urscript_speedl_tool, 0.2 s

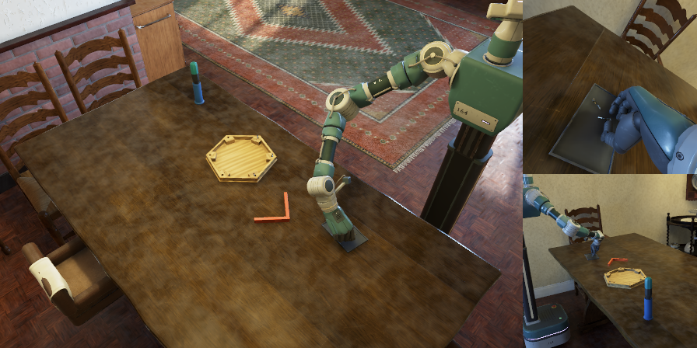R 268 1243 869, 9 99 6, 55 0 -83, 5, tips 17 32 107, 18 62 108, 6 43 74, -10 40 66, -22 39 59. Base. Camera 2011, -1 72 69, 100 2 0

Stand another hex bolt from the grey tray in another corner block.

speedl(in_tool([0.004, -0.003, 0.030, 0.00, 0.00, 0.00]), a=5)
rq_move(242)
set_thumb([0.000, 0.000, 0.000])
set_index([0.000, 0.000, 0.000])
set_middle([0.000, 0.000, 0.000])
set_ring([0.000, 0.000, 0.000])
set_little([0.000, 0.000, 0.000])
set_base([0.000, 0.000, 0.00])
